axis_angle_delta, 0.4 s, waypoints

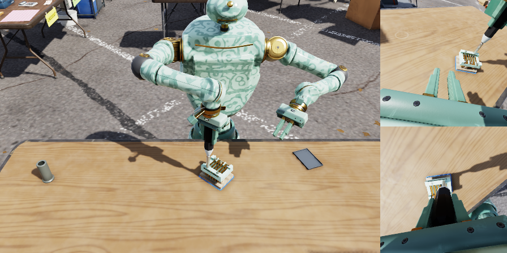R 550 -86 983, -1 0 -100, -60 -80 0, 33. L 499 192 952, 60 -59 -54, -70 -71 0, 18. Base. Camera 1357 -170 1695, -78 1 -63, 2 100 0

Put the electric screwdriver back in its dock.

right position: 0.0 -0.1 -0.4; rotation: -0.98 0.05 0.17 0.3; gripper: 0.0
left position: 0.1 0.0 0.0
